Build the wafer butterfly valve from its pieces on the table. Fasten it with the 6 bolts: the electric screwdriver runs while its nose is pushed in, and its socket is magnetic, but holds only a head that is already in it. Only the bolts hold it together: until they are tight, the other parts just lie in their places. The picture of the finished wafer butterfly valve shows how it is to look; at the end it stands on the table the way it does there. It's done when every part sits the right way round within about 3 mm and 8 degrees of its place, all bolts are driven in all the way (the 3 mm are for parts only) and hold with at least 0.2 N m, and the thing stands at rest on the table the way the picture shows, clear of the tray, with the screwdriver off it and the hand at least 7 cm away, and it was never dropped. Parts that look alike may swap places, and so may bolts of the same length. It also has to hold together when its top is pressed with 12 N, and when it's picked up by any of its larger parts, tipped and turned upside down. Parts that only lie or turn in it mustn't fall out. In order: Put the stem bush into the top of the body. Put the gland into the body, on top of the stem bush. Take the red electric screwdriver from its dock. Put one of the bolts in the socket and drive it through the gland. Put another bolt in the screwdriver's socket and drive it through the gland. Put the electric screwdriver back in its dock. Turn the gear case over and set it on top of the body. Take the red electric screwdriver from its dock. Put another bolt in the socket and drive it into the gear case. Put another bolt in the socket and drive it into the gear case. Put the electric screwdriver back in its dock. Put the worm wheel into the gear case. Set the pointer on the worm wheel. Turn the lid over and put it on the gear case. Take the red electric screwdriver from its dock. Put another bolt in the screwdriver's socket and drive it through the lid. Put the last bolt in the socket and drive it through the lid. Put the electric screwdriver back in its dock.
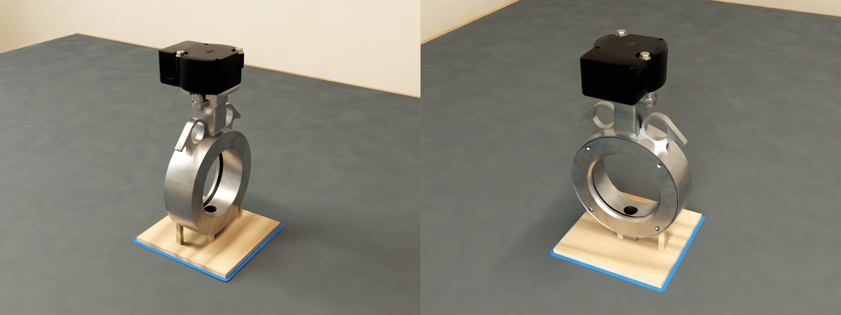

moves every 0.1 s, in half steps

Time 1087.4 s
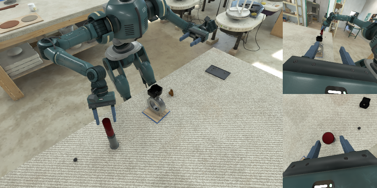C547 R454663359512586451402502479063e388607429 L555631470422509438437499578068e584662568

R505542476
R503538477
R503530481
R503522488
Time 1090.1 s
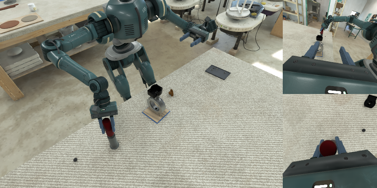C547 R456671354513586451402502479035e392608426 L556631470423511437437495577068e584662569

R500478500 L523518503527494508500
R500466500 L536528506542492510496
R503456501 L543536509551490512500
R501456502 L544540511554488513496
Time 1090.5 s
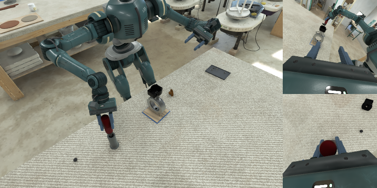C547 R456664354512586450402502479035e392607426 L564638471425525438434465566056e588656572

R501458502 L544540511554486513500
R502460499 L544538511554484513497
R501462497 L547538512554480513500
R500462500 L547538512553478511496
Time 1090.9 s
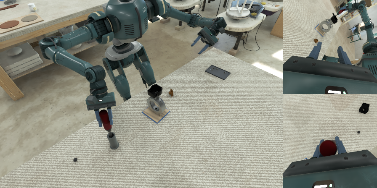C547 R456656354512586451402502479035e391605427 L574647473430543443432436536049e591648573

R500460500 L549538511552476510500
R502458499 L548538509551474510496
R503458501 L546538510550472509500
R502456505 L547538512547470508497
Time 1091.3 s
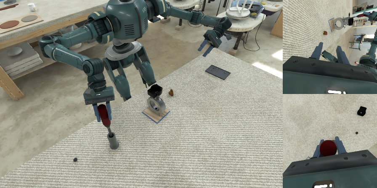C547 R456647354512586451402502479035e392603427 L585656475437559449434425494042e594643572

R512450517503496501500 L547538512547466508500
R528444529503490503500 L544538511547464508496
R543442542503486503500 L544538511546464506500
R551444552505484502500 L545538513544464505497
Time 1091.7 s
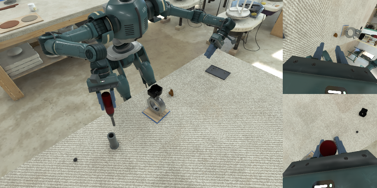C547 R463635362515588454404501471035e394600426 L595665478447573457446432451035e595640570

R556452558505482502500 L547538512541460504500
R560460561503482503500 L548538509540458502496
R563468562503484503500e525472498 L548538509539456500500
R564472561503482501500 L549538511539456498497
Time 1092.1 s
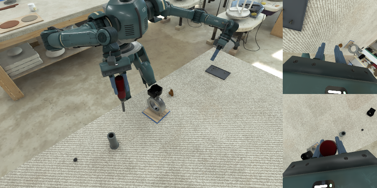C547 R476627375519589459409500458035e399594425 L606673480459584466469452418028e596638567

R565476563503482501500 L548536514537454499500
R567476562502482499500 L547534512534452498496
R567478562500482500500e536472497 L549534511532452494500
R568478564500482500500 L550536513530452493496
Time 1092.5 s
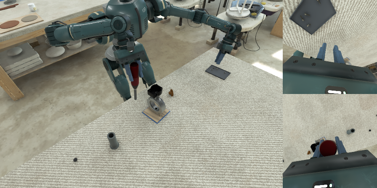C547 R491622389524589462416500446035e407588424 L617681483472593477501476403020e596636563

R569476566499480498500 L548534514527450492500
R566476565499480498500 L548534514527450492497
R566476565499482498500e543470503 L547532512526448489500
R567474567498482496500 L548532514523448488496
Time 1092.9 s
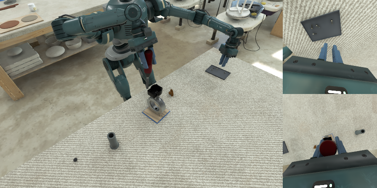C547 R506617403531589466425501434035e417583424 L628689486486598488539494408013e596636558

R567472567498482496500 L548534514520448487500
R568472564498482496500 L547534512520448485500
R565472559498482495500 L537536510516458486500
R562472556498482495500e545474513 L528538509511470491500
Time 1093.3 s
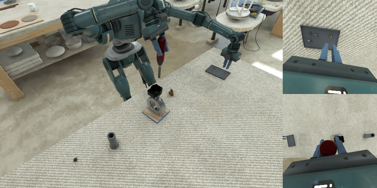C547 R521612417538587469434502424035e428577425 L637697489498600498568500426013e595637553

R548474544497486497500 L516536506507482495500
R531480530497492497500 L505528502504494498503
R513488514498496496500 L498514501
R504494505 L497504499499500498496
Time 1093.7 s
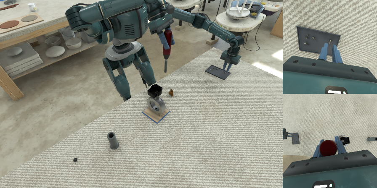C547 R527608422542586470439502421035e434574427 L638702490499600500572501430016e594638550

hold
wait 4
R498498501
hold
hold
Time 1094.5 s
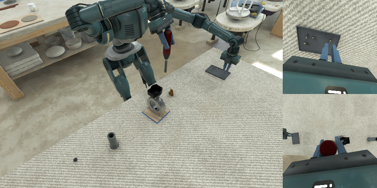C547 R527608422542586470439502421035e434574427 L638702490500600500572500430012e594639550

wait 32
L500502500
L499508498
L497514499
L497522499
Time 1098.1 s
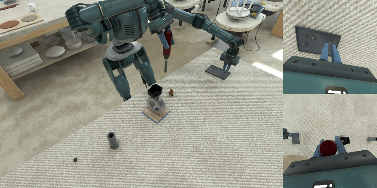C547 R527608422542586470439502421035e434574427 L638704489500600500572500430012e594639550

L497526499
L498524496
L499518498
L498512501
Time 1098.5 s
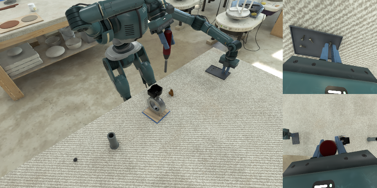C547 R527608422542586470439502421035e434574427 L638709489499600500572500430012e593641548

L498508501
L500502500
hold
L500500500500500500497
hold
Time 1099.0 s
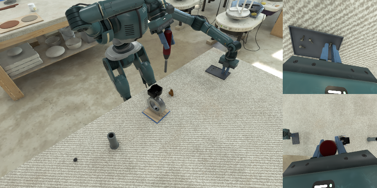C547 R527608422542586470439502421035e434574427 L638710489500600500572500430008e593642548

L500500500500500500497
hold
hold
hold
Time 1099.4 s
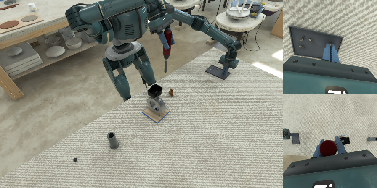C547 R527608422542586470439502421035e434574427 L638710489500600500572500430003e593642548

L500500500500500500497
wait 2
L500500500500500500504
L500496500
L501482502
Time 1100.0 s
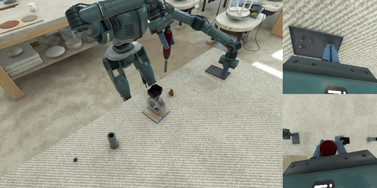C547 R527608422542586470439502421035e434574427 L638709489499600500572500430003e593642548

L498466501498504501500
L492448497497512503500
L483442492492522508500
L468452482488536512500
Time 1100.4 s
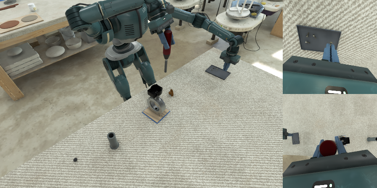C547 R527608422542586470439502421035e434574427 L636699488497600497565500424003e595638552

L451468474482548514500
L442474467478554514500
L437478467477554512500
L436480465474554511500
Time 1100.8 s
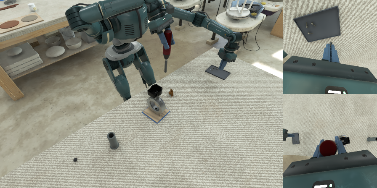C547 R527608422542586470439502421035e434574427 L624693481483598486531491405003e595638555

L435478463472554510500
L436478465471552509500
L436478465470550507500
L436478465468550506500
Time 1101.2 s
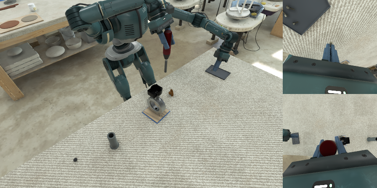C547 R527608422542586470439502421035e434574427 L609688473469592474492471405003e595640556

L434480466465550505500
L435478467463548501500
L437478467462546499500
L437476467461544500500
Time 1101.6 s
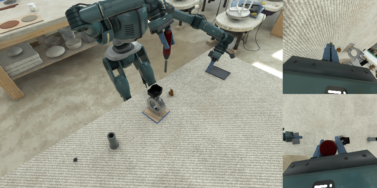C547 R527608422542586470439502421035e434574427 L595683465456583464460447425003e594644556

L437478467458542499500
L440476468457542497500
L438476468456540495500
L438478468454536494500
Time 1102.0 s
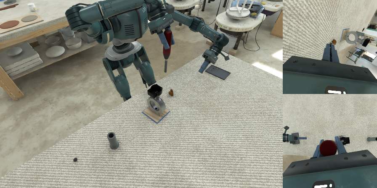C547 R527608422542586470439502421035e434574427 L581678457445570455440429463003e592648555

L440478468453536492500
L439478466452534491500
L437478462450532491500
L438474464448530490500
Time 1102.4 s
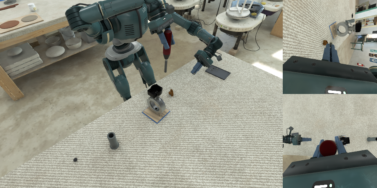C547 R527608422542586470439502421035e434574427 L567673450436556447431428507003e588655552

L440472468447526489500
L441474470447524489500
L441476470447524489500
L439478470446522487500
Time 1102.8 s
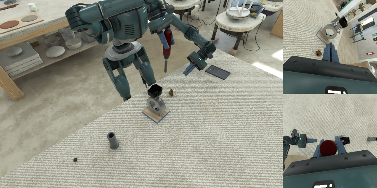C547 R527608422542586470439502421035e434574427 L553667443429538441431445548003e583662548

L440478468443518486500
L440478468443514486500
L441476470446512487500
L441476470450510487500
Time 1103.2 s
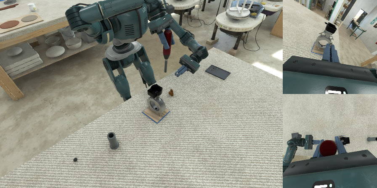C547 R527608422542586470439502421035e434574427 L539661436424520438435479573003e575669543

L441474465460508489500
L438474460475506493500
L443476460488502497500
L458482469
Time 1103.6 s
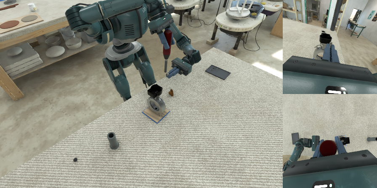C547 R527608422542586470439502421035e434574427 L526656427423511438437499578003e568671534

L474488481500500500500
L488494492
hold
hold
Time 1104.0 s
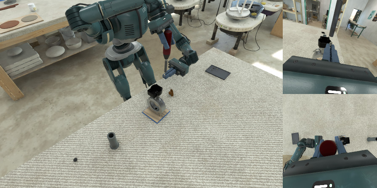C547 R527608422542586470439502421035e434574427 L522654425423511438437499578003e567671531

L500500500
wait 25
R498502501
R497510503
R496516506
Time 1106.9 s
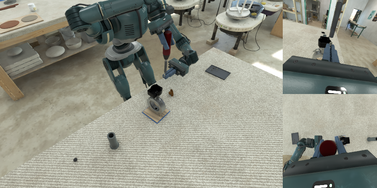C547 R527609423542586470439502421035e433574427 L522654425423511438437499578003e567671531

R496516506
R497512503
R498510501 L500498500
R499508503
